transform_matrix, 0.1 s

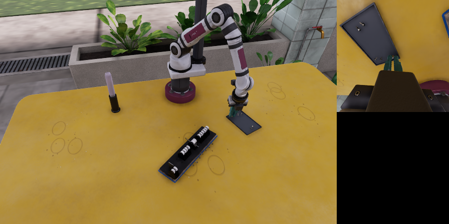R 246 209 30, -25 4 -97, -14 -99 -1, 6. Camera 1053 -237 860, -73 11 -68, 18 98 -2
matrix: 0.959 -0.135 -0.251 0.246 -0.129 -0.991 0.040 0.209 -0.254 -0.006 -0.967 0.030; gripper: 0.006

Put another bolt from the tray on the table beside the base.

matrix: 0.973 0.048 -0.224 0.276 0.049 -0.999 0.001 0.190 -0.224 -0.012 -0.974 0.036; gripper: 0.004
